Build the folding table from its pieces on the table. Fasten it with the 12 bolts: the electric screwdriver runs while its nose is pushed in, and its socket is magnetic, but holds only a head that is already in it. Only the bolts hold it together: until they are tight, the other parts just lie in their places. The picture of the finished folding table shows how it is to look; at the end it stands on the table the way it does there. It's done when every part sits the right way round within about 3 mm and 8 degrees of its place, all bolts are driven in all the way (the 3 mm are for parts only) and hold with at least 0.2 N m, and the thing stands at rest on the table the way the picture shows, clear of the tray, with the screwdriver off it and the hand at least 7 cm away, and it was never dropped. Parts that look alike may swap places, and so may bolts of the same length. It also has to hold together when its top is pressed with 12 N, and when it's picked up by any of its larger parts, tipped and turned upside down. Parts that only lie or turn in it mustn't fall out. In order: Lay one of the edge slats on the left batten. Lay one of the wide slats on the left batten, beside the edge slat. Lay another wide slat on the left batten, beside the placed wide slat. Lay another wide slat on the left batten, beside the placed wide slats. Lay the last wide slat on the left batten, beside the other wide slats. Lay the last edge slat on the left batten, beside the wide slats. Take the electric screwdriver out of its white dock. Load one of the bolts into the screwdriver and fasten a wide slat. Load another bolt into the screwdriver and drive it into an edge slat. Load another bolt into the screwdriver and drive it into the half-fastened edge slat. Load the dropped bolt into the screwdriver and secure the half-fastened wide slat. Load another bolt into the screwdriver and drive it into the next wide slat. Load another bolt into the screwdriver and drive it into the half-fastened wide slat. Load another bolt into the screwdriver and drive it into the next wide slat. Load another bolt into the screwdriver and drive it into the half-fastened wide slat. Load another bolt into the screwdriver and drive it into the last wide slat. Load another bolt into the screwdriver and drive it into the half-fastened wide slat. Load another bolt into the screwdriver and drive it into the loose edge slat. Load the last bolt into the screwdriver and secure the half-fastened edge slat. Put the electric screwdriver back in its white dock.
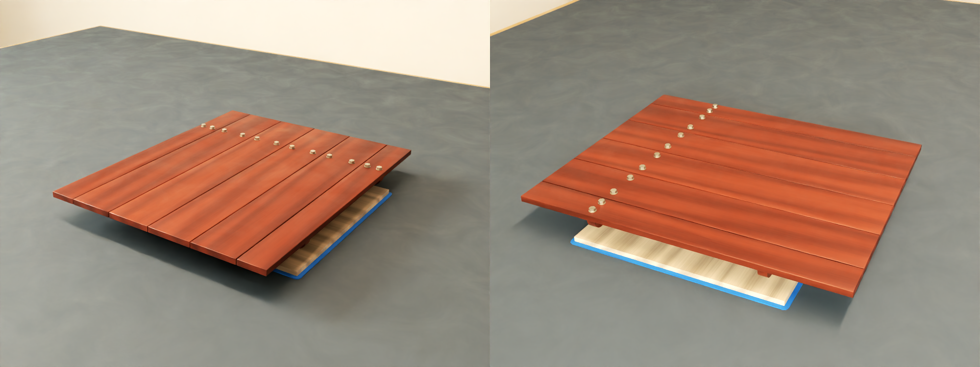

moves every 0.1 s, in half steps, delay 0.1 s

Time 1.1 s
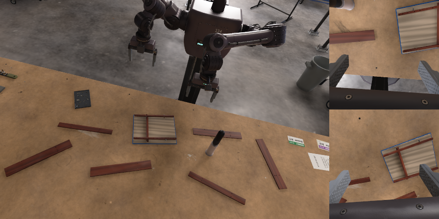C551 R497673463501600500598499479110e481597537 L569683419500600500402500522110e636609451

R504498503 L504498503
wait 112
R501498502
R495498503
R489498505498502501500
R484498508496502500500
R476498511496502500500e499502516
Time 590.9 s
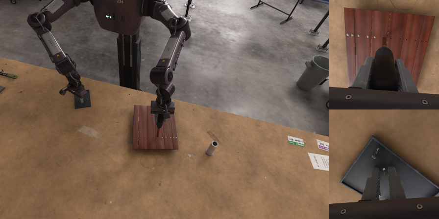C551 R403763465501600500414501550012e357663516 L525715404500600500400500494033e539628476

L498500505
L498502505
L498502505
L498504505
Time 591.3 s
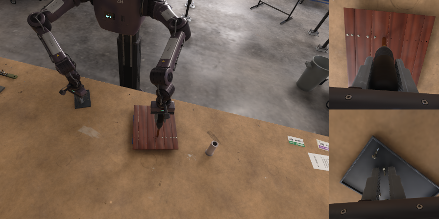C551 R403763465501600500414501550012e357663516 L525716404500600500400500494033e539628476

L498506505e486502493
L498508505
L498510505
L498512505
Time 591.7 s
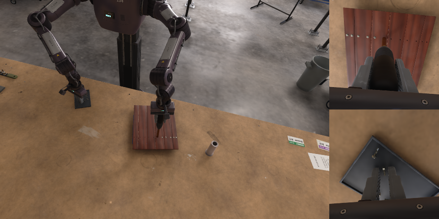C551 R403763465501600500414501550012e357663515 L525717404500600500400500494033e538628476

L498512505
R499502503501500502497
R499502503501500502507
L500510504
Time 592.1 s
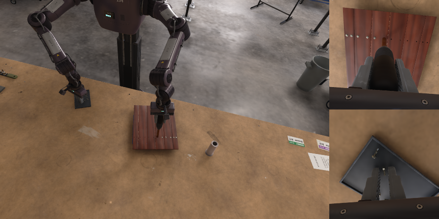C551 R403763465501600500414501551012e357663515 L525717404501600500400501494033e538628476

R499502503500500500500
R497502504500500500515
L498510505
R498502501500500500486
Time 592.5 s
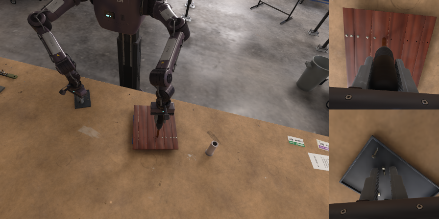C551 R403763466501600500414501550025e357663516 L525718404500600500400500494033e538629476

R500502500500500500483
hold
L500510504
hold
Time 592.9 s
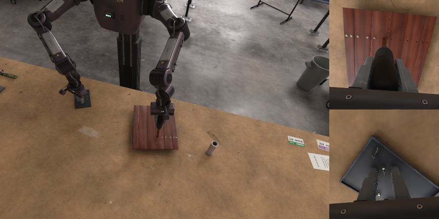C551 R403763465501600500414501550007e357663515 L525718404500600500400500494033e537629476

R497502504
hold
hold
R499502503501500502497
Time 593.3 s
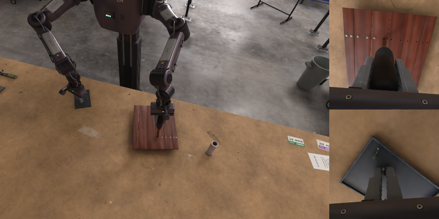C551 R403763465501600500414501550007e357663516 L525718404500600500400500494033e537629476

L498510505
hold
hold
hold
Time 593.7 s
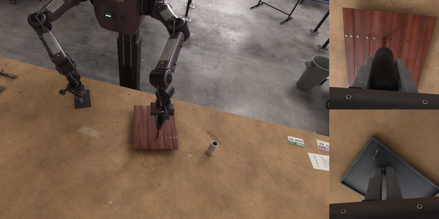C551 R403763465501600500414501550006e357663515 L525718404501600500400501494033e537629476

hold
hold
hold
hold
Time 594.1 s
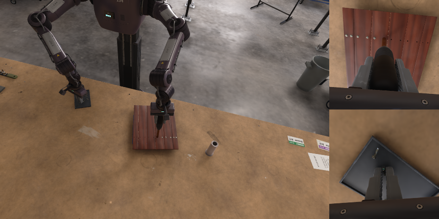C551 R403763465501600500414501550006e357663515 L525718404501600500400501494033e537629476

R499498503
R497496504
R493496503
R490496502 L498508505
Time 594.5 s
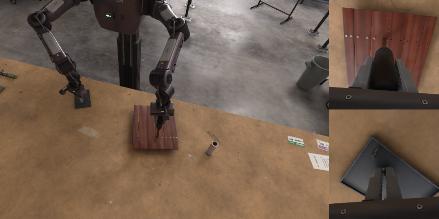C551 R402763466500600500414500550006e357663516 L525718404501600500400501494033e537629476

R493498503
R496502502500500500507
hold
R499500503
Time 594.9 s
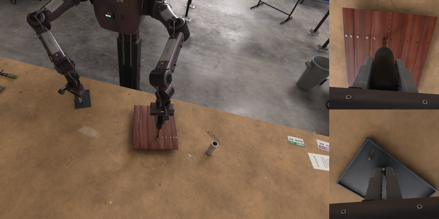C551 R401763466500600500414500550007e356663516 L525718404501600500400501494033e537629476

hold
L498508505
hold
R500498500 L498510505
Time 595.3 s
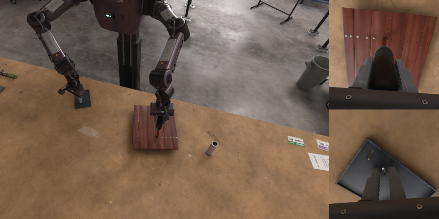C551 R401763466500600500414500550013e356663516 L525718404501600500400501494033e537629475

R500494500
R501486502500500500496
R501476506
R502468508
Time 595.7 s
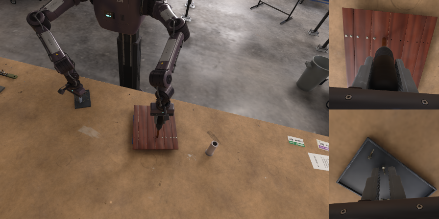C551 R401760466500600500414500550008e355661516 L525719404501600500400501493033e537629475

R503472507
R504480505
R501488502
hold
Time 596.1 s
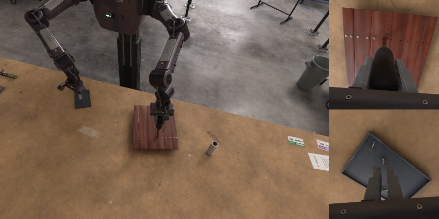C551 R402756467500600500414500550008e354660517 L525719404501600500400501494033e537629475

hold
hold
hold
hold
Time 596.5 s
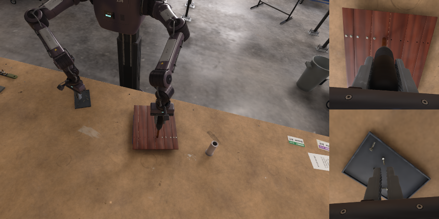C551 R402755467500600500414500550008e354660517 L525719404501600500400501494033e537629475

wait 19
R499504503 L499506507
R499508503500498500500 L499502507
R499514503500494500500 L500492504
R498520501500490500500 L500482504
